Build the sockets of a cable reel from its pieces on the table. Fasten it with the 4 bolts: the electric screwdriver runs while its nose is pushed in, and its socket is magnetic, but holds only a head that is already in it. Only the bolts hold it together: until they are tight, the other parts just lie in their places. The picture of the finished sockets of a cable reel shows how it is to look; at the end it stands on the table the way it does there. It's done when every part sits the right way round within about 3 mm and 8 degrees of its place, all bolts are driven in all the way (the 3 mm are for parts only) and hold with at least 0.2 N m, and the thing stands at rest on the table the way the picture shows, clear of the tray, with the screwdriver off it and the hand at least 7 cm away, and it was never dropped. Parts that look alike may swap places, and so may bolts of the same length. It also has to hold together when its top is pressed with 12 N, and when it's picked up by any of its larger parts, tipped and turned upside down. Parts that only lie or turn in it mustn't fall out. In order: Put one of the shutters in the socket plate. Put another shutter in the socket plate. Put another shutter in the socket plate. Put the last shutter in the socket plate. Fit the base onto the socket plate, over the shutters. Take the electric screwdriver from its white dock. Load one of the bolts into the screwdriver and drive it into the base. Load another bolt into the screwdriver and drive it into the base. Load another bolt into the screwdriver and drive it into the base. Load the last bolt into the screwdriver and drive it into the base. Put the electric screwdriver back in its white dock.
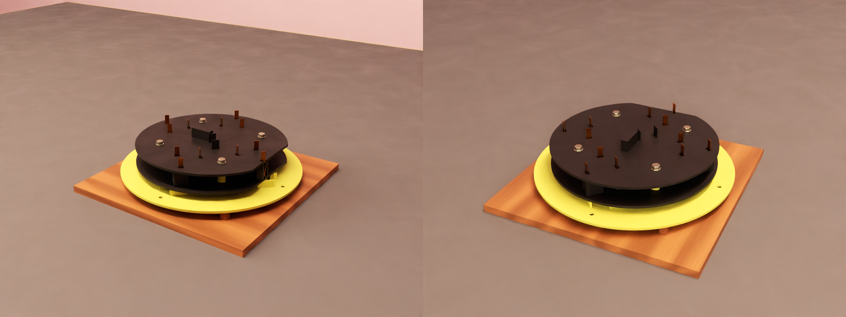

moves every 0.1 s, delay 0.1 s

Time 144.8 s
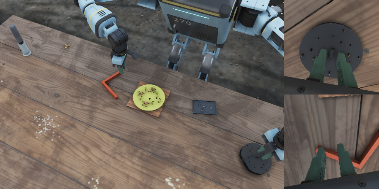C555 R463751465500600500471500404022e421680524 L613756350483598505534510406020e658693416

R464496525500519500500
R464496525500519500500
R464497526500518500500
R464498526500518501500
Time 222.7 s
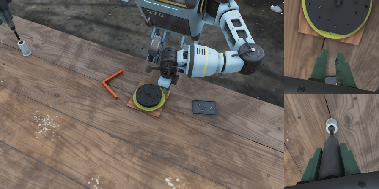C555 R321709515500600500550500587031e386673551 L519743423500600501541499591017e596688422

B500508500
B500513500
B500517500
B500521500
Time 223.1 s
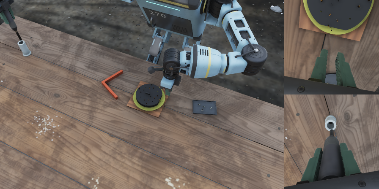C555 R324709513500600500550500587031e389673550 L523743422500600501541499591017e599688420

B500525500
B500529500
B500532500
B500534500
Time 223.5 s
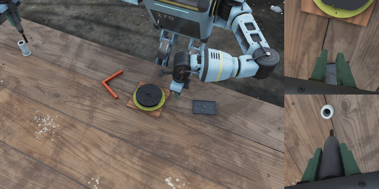C555 R335709508500600500550500587031e399673545 L533743416500600501541499591017e608688416

B500535500
B500536500
B500537500
B500537500
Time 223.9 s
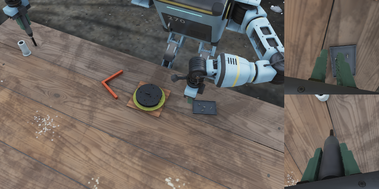C555 R349709501500600500550500587031e413673538 L547743409500600501541499591017e622688409

B500536500
B500534501
B500532501
B500530500
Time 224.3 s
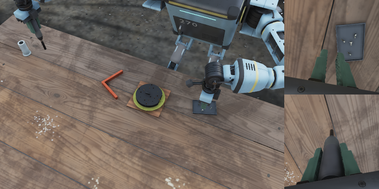C555 R363708494500600500549500587031e427673531 L562743403500600501541499591017e637688402

B500527499
B500524500
B500520500
B500515500
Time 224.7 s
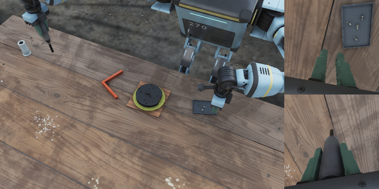C555 R374708489500600500549500587031e438673526 L572743397500600501541499591017e648688396

B500511500
B500506500
hold
hold
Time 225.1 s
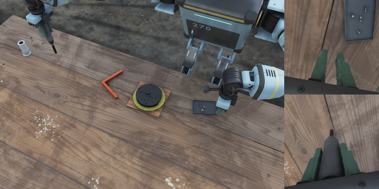C555 R377708487500600500549500587031e442673524 L576743396500600501541499591017e652688394

hold
hold
hold
hold
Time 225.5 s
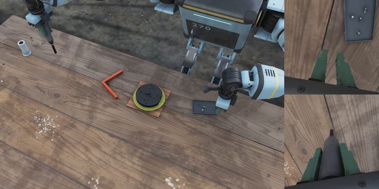C555 R377709487500600500549500587031e442673524 L575743396500600501541499591017e652688394

hold
hold
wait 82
R502499499 L500501501500499500493
R506498497 L499503505500497500500
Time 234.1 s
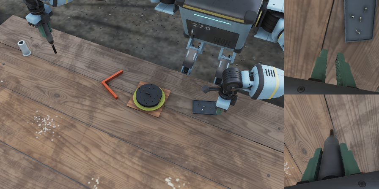C555 R377709487500600500549500587031e442673524 L575743396500600501541499591015e652688394

R514497494 L497507511500495500500
R524496488 L495512519500491500500
R533495484 L493516526500486500500
R543494480 L491519531500483500500
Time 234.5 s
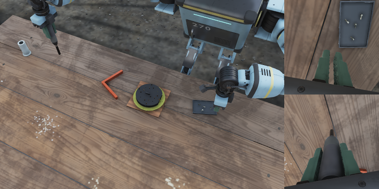C555 R385708483499600500549500587031e442674530 L573747402500600501531499595009e650690394

R548493477 L491522531500483500500
R550493476 L492523527500486500500
R550492476 L494522520500490500500
R549493476 L496520511500494501500
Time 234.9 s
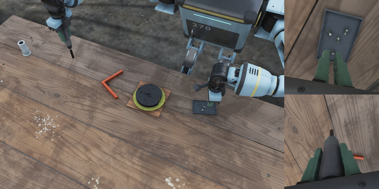C555 R406705474499600500549500587031e442677536 L569757414500600500508500600009e644697394

R550493476e500496495 L499517505
R550493476 L500512502
R550493476 L500507500500500500500
R550494476
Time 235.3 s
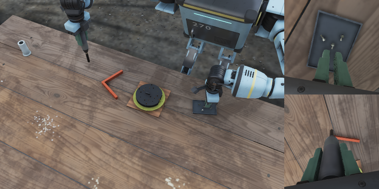C555 R427702464499600500550501587031e442676535 L569763417499600501504500600009e642701395

R550493476
R549492475e502487479
R549492475e504482476 Le499498498
R549492474e506480474
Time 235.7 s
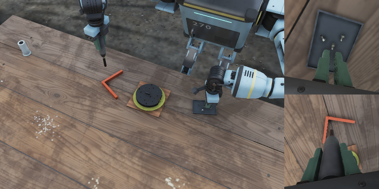C555 R449699454499600500549501587031e442673526 L569763416499600500504500600009e642700395

R549494475e507483471
R549490475e510477471
R549493476
R548493476e514483466
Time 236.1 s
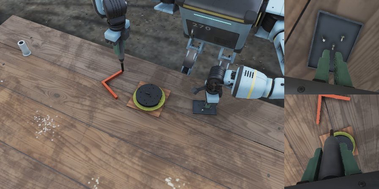C555 R470697443499600500550500587031e445664514 L569764417500600501504499600009e642700395

R549492475
R549494476
R549494476e522483464
R549494476e527477467
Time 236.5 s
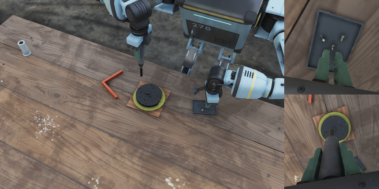C555 R492694433500600500549500587031e453658499 L569764416500600500504500600009e642701394

R549493476
R548493476
R545493478
R540495481
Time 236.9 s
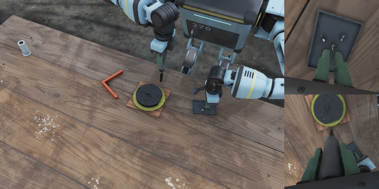C555 R514691423499600500549500587031e465650484 L569764416499600500504500600009e642701394

R532495485
R521496490
R512498495
R505499498
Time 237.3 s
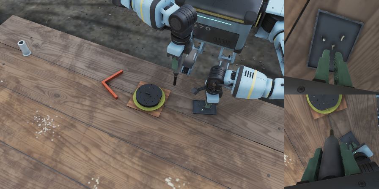C555 R526690417500600500550500587031e476648474 L569764416499600500504500600009e642701394

hold
hold
hold
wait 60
L499502500500498500500
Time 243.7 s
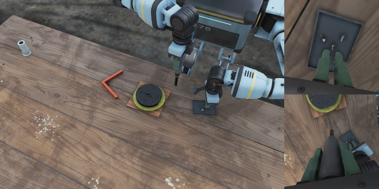C555 R527690417500600500549500587031e477648474 L569764416499600500504500600009e642701394

L499505501500495500500
L499507501500495500500
L499508500499496500500
L499507500
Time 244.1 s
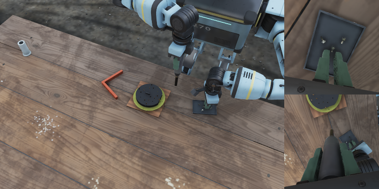C555 R527690417500600500549500587031e477648474 L568766417499600500498500600009e642702395

L500505500500499500500
L500503500
hold
L500502500500500500491
hold
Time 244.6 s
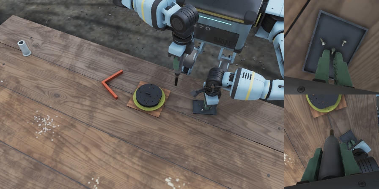C555 R527690417500600500549500587031e477648474 L568768417500600500497500600009e641703395

hold
hold
hold
hold
hold
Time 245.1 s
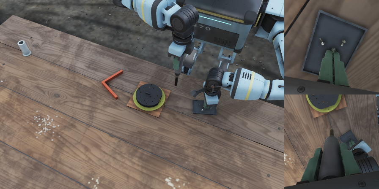C555 R527690417500600500549500587031e477648474 L568768417500600500497500600001e641703395

hold
hold
hold
hold
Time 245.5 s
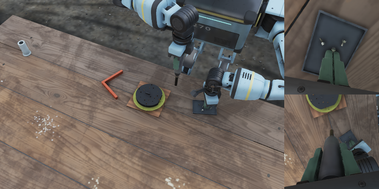C555 R527690417500600500549500587031e477648474 L568768417500600500497500600001e641703395

hold
L500499499
L500495499
L499489500501500501500
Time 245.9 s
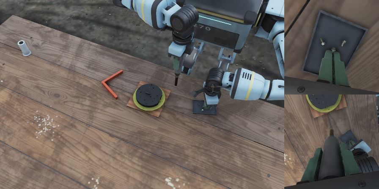C555 R527690417500600500549500587031e477648474 L568768417500600500497500600002e641703395

L497484501501501502500
L493482500502503505500
L488482500504504509500
R500499500 L484485501506505512500
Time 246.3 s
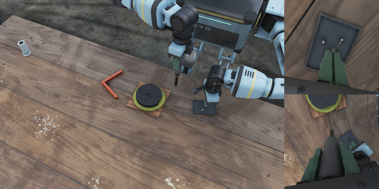C555 R527690417500600500549500587031e477648474 L567761417496600502499498600002e642701395

L480487501507507515500e512500501
L479488501507507516500
L479488501506507517500
L478487500506507517500
